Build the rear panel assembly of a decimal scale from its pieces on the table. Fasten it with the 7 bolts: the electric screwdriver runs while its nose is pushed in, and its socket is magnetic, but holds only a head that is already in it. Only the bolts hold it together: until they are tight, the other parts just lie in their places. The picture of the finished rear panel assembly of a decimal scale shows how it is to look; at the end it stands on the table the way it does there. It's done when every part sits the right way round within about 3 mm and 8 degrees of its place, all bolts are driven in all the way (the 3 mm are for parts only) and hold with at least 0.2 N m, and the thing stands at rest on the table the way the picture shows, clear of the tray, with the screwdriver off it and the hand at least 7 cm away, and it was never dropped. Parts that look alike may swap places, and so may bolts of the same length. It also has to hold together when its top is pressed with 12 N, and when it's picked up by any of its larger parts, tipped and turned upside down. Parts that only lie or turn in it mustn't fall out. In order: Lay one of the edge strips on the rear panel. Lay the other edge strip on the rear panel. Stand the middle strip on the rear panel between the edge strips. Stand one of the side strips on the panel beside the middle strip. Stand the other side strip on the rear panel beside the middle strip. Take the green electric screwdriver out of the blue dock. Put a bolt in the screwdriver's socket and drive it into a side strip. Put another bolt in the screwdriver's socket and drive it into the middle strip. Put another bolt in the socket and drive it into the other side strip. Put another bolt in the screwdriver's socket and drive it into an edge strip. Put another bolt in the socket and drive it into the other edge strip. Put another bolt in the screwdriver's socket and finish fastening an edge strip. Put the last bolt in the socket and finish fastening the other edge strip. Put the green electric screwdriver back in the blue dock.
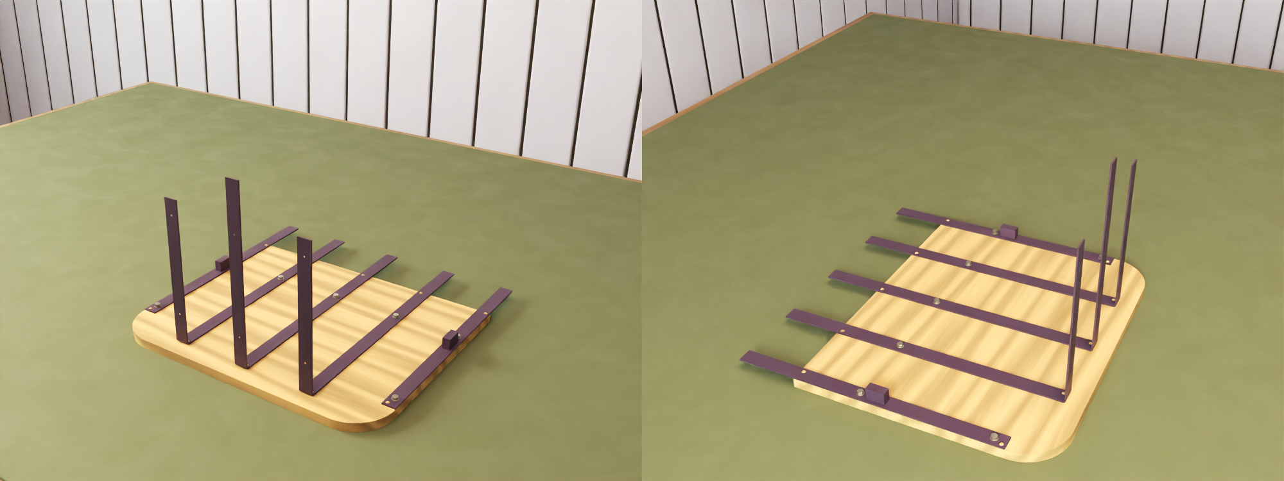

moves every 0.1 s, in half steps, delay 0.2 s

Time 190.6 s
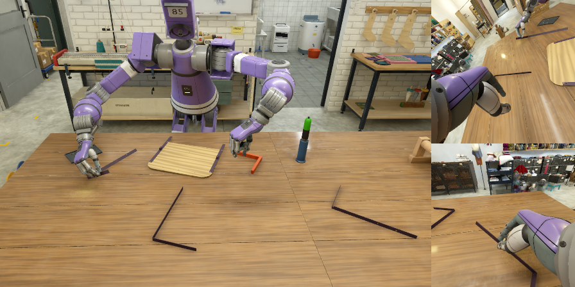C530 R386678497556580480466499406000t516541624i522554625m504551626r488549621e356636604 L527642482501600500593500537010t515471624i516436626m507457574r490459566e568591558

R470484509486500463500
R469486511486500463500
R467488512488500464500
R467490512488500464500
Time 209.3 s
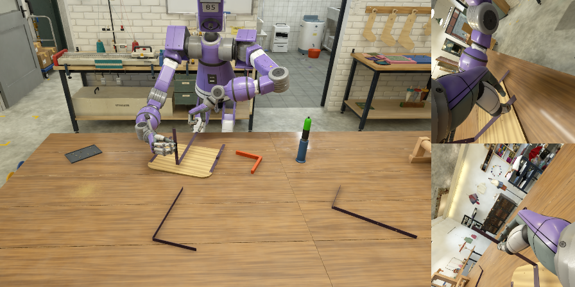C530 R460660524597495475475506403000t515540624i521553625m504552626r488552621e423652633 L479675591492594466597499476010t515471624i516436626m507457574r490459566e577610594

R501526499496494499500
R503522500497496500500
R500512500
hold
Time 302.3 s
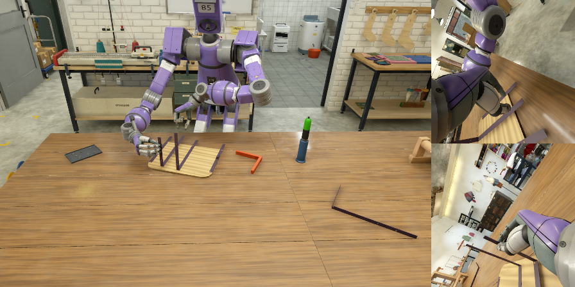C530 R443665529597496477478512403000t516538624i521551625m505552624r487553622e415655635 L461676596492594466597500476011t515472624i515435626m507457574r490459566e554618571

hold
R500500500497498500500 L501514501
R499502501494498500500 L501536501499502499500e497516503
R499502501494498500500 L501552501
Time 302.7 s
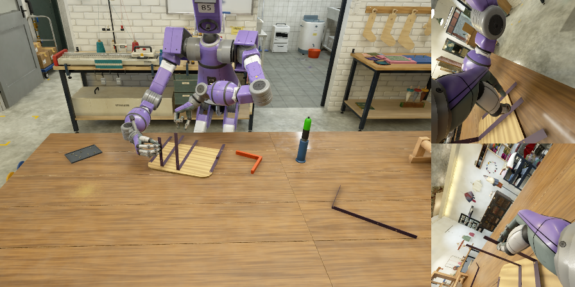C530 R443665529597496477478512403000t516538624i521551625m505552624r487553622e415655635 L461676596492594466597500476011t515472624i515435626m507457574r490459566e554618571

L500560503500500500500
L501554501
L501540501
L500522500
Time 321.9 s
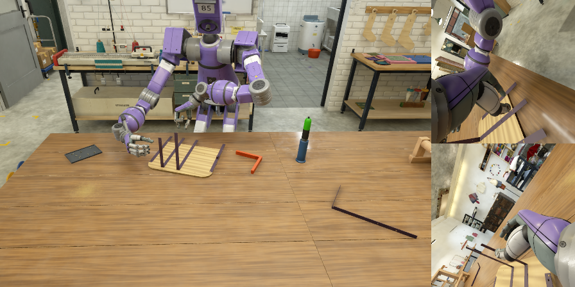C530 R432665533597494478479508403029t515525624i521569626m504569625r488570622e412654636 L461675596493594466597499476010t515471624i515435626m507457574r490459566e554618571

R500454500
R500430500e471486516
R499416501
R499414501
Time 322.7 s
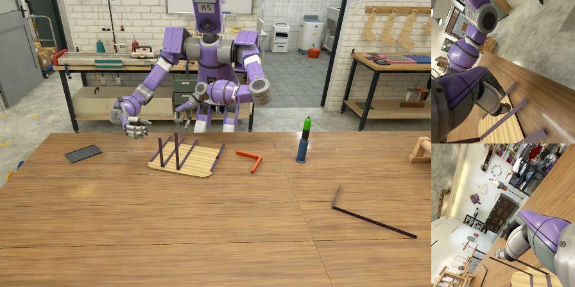C530 R432641533597494478479508403029t515525624i521569626m504569625r488570622e403650640 L461675596493594466597499476010t515471624i515435626m507457574r490459566e554617571

hold
hold
R500500500
hold
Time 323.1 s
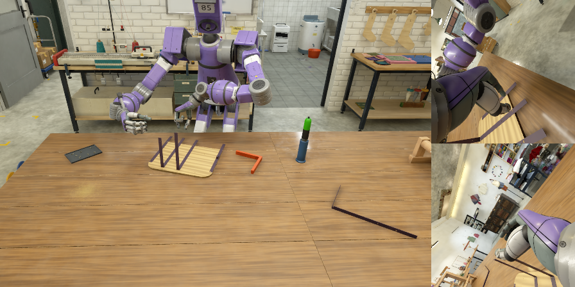C530 R432638533597493478479508403029t515525624i521569626m504569625r488570622e402648640 L461675596493594466597499476010t515471624i515435626m507457574r490459566e554617571

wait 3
B500502499
B499506496
B498511494
B498514492
B497518490
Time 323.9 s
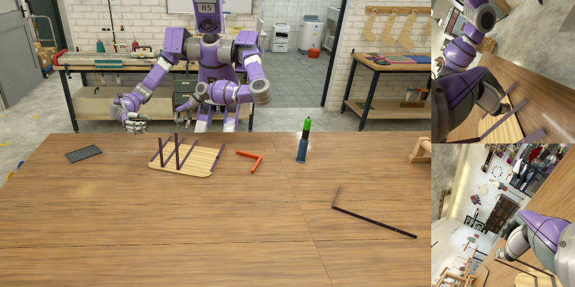C530 R432638533597493478478508403029t515525624i521569626m504569625r488570622e403649640 L462675596492594466597499475010t515471624i515435626m507457574r490459566e554617571

B496521488
B496524486
B496527484
B496530483
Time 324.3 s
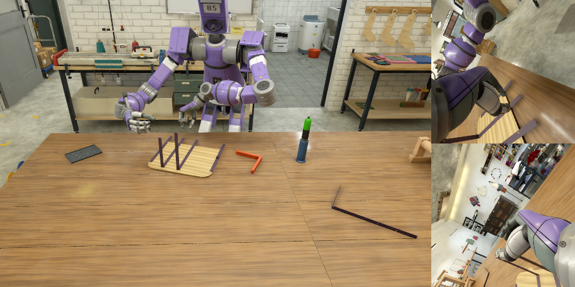C530 R436638535597493475475508403029t515525624i521569626m504569625r488570622e409649642 L468675597491594467596499472010t515471624i515435626m507457574r490459566e559617568

B495532481
B495534480
B494536479
B494538478
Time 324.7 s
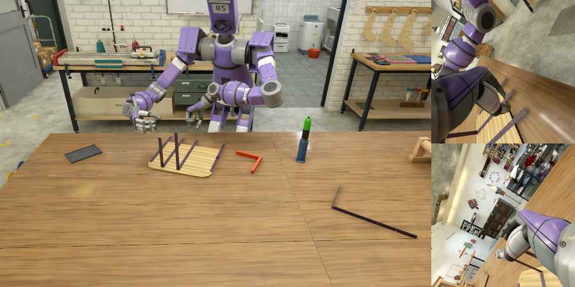C530 R442638537595493470470508405029t515525624i521569626m504569625r488570622e420649646 L477675597490594467594499467010t515471624i515435626m507457574r490459566e566617564

B494539478
B495540477
B495539477
B494539477
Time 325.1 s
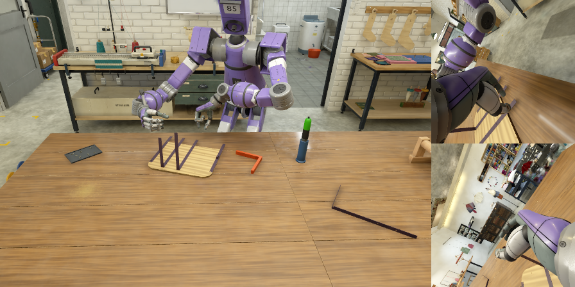C530 R450638539593493463464508407029t515525624i521569626m504569625r488570622e435649649 L489675597487594468592499461010t515471624i515435626m507457574r490459566e575617559

B494539478
B494538478
B495536479
B495534480
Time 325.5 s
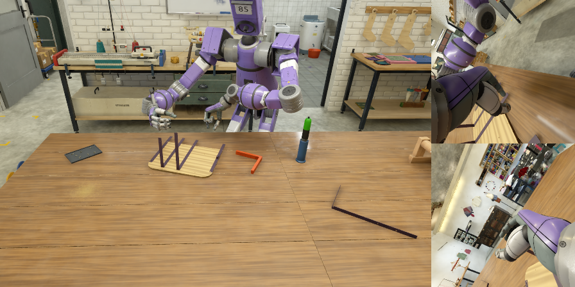C530 R458638541590493457458508410029t515525624i521569626m504569625r488570622e450649652 L501675597485594469589499455010t515471624i515435626m507457574r490459566e584617552

B495532482
B495529483
B496527484
B496524486
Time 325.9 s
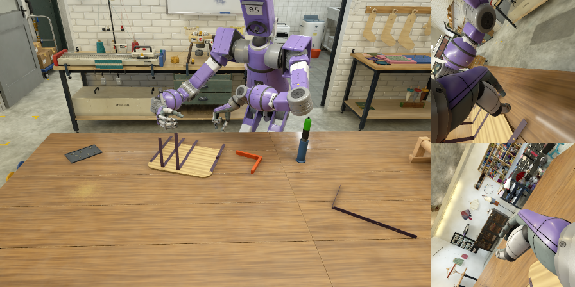C530 R465638542587493452453508412029t515525624i521569626m504569625r488570622e464649653 L511675595483594470586499450010t515471624i515435626m507457574r490459566e592617545

B497521488
B497517490
B498513492
B498509494
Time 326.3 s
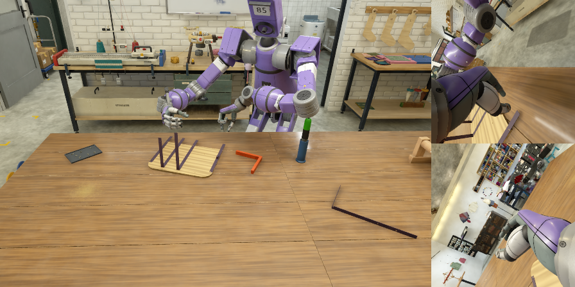C530 R470638543585494448449508414029t515525624i521569626m504569625r488570622e474649654 L518675594482594471584499446010t515471624i515435626m507457574r490459566e597617541

B499506496
hold
hold
hold
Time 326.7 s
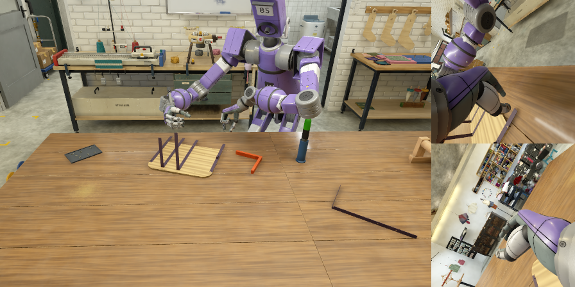C530 R471638543585493447448508415029t515525624i521569626m504569625r488570622e478649654 L520675593482594471583499445010t515471624i515435626m507457574r490459566e599617539

hold
hold
hold
hold
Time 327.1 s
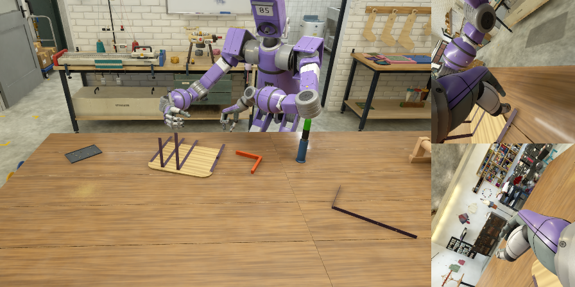C530 R471638543585493447448508415029t515525624i521569626m504569625r488570622e478649654 L520675593482594471583499445010t515471624i515435626m507457574r490459566e599617538

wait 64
Li500499499
Lt500506501i500491501m499500507r500501502
Lt500520502i501478502m498492527r500501518
Lt500532500i503467500m498467545r498485543
Lt500530498i505470497m498445540r497453551
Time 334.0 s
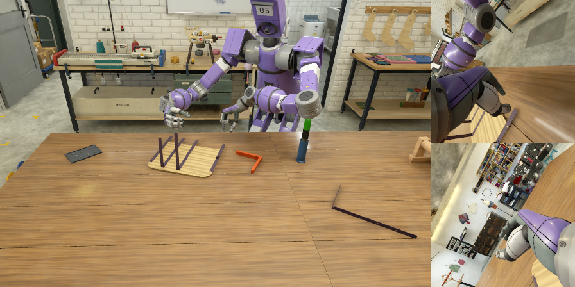C530 R471638543585493447448508415029t515525624i521569626m504569625r488570622e478649654 L520675593482594471583499445017t515475625i515429626m506457579r490460568e599617538

Lt500522497m500452521r497441534
Li503493498m500470504r500456510
Lm500487500r501478499
Lr501489498
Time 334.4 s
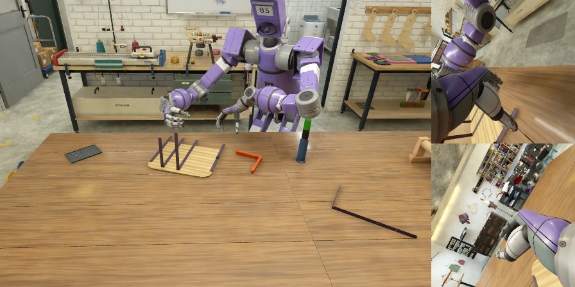C530 R471638543585493447448508415029t515525624i521569626m504569625r488570622e478649654 L520675593482594471583499445096t515510624i520395625m504403626r487410624e599617538

hold
hold
hold
hold
hold
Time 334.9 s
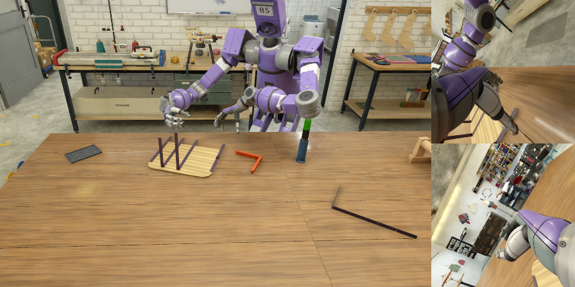C530 R471638543585493447448508415029t515525624i521569626m504569625r488570622e478649654 L520675593482594471583499445096t515512623i521394624m504394626r488394621e599617538

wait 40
R499500501 L501498499t500493501i500507501m500502499r500503500
R494498506503500506500 L503488492504496496500t500487501i500512501m500508499r500509500
R490498513504498513500 L506476483507490490500t500485501i500514501m500511500r500512500
R486496520505496517500 L509464472510486485500t500487500i500512500m500513500r499512500
R480494525508496523500 L515456458514482480500t500488500i500512500m500512500r499512500
R475492529511496528500 L522450440516480479500t500487500i500511500m500512500r500512500
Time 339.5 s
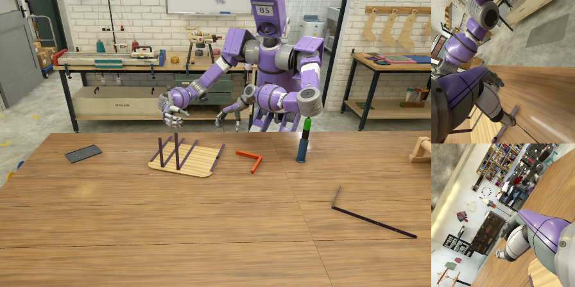C530 R470638545585499448448507415029t515525624i521569626m504569625r488570622e477647655 L521672591487596474586497449076t515498624i521409626m504404625r488405622e599615538

R474492534514494531500 L531448428519480479500t500486500i500512500m500512500r500512500
R474492534514494531500 L538452421517484483500t500489500i500512500m500512500r500512500
R475494532514494531500 L544460416516488488500t500492500i500505500m500512500r500512500
R477494528514494529500 L551472412513492490500t500498500i500505500m500505500r500505500
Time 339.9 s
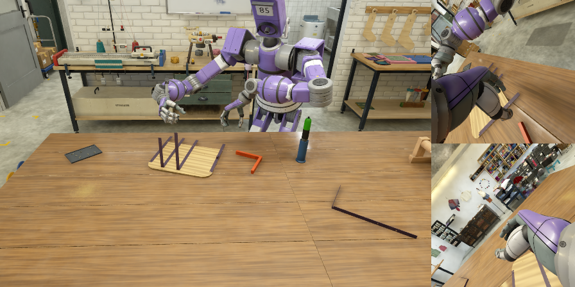C530 R464637552585522452450503413029t515525624i521569626m504569625r488570622e471641660 L527661578505599485591490461045t515481624i521424626m504420625r487420622e607603534

R478492527515494524500 L555480410511496495500t500498500m500505500r500504500
R483494522514494520500 L555490413510500499500t500496499i500505499m500501500e578488511
R484494521512494519500 L555496410507502502500t501489497i500507498m500504499
R484494518512494516500 L555502410504506504500t500500501i500499500m500501500
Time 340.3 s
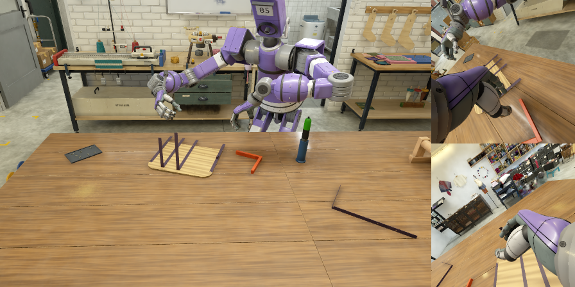C530 R459637558580543459453503412029t515525624i521569626m504569625r488570622e465633664 L539655560510599495592488464032t515476624i521431625m504429625r487429622e624597534

R487492515512496516500 L555506413504508507500t500504501
R488496514511496514500 L558512413503510509500
R487494515511496514500 L562516415501510510500t500502500e544506519
R486494517512496516500 L568518421501510510500
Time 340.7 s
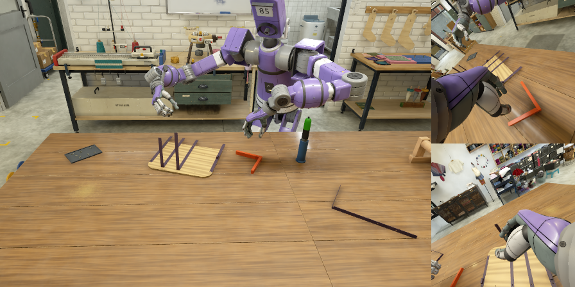C530 R456636562576556466456505411029t515525624i521569626m504569625r488570622e462628665 L551656541506600499591494459029t515475624i521431625m504430625r487430622e639598538

R487492515511496517500 L571518426501510507500
R487492518511496520500 L576520429500510506500
R486490520512496521500 L577518433500508506500
R484488521511494523500 L583520439499506504500
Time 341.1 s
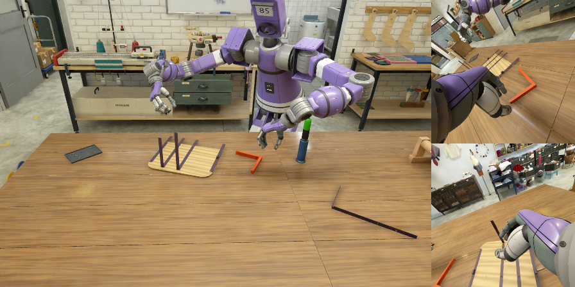C530 R453635566569567473457508410029t515525624i521569626m504569625r488570622e460624665 L565660524499600500588501452030t515476624i521431625m504430625r487430622e648599542

R484488521511494526500 L587520446500506503500e521498513
R487488521511494528500 L590520455
R485486522509494530500 L594520456500504500500
R484488524509494530500 L595522463
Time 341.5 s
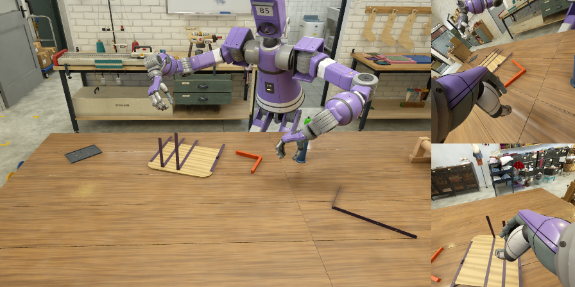C530 R449633571557580482459508409029t515525624i521569626m504569625r488570622e458619666 L583664512496600501586504448030t515476624i521431625m504430625r487430622e653601545

R484486524509494533500 L594520468499502499500
R483486525509492536500 L599522473
R484486524508492534500 L597520479499500496500
R484486527508492534500 L602520482
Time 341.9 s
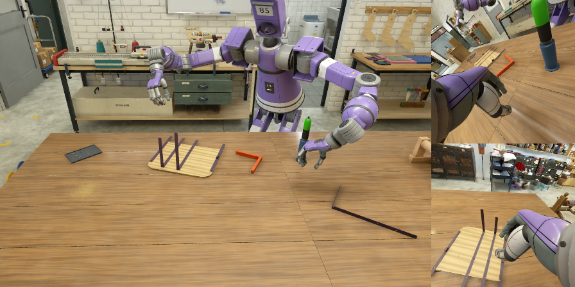C530 R445631576537593490462505408029t515525624i521569626m504569625r488570622e457614669 L604668504495600500585504447030t515476624i521431625m504430625r487430622e657601548

R485486525509494533500 L595520486499500496500
R485488522507494530500 L585518490500500494500e506496503
R488492517505494526500e498482518 L571516493500500494500
R491492514504496518500 L554510495499498496500
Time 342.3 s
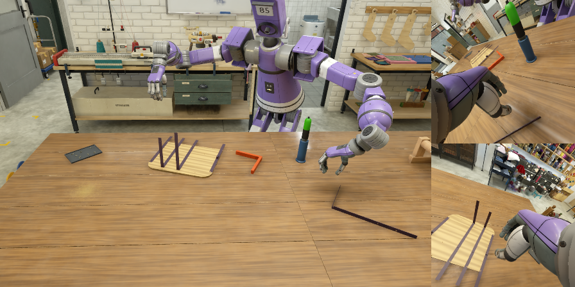C530 R441628582513599497466502406029t515525624i521569626m504569625r488570622e456610672 L625672501498600500585502447030t515476624i521431625m504430625r487430622e660602550

R494492508503498514500 L537508498
R497502506 L520508500500500497500
hold
hold
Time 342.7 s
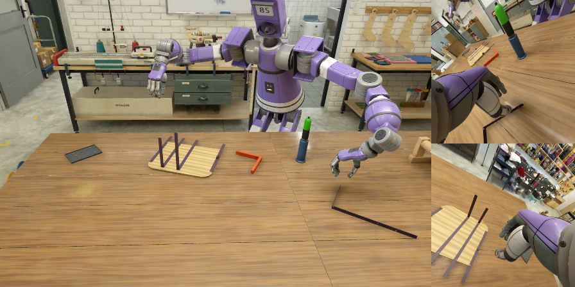C530 R439627584500600500468500405029t515525624i521569626m504569625r488570622e456607675 L636675500500600500585500448030t515476624i521431625m504430625r487430622e660602550

hold
hold
hold
hold
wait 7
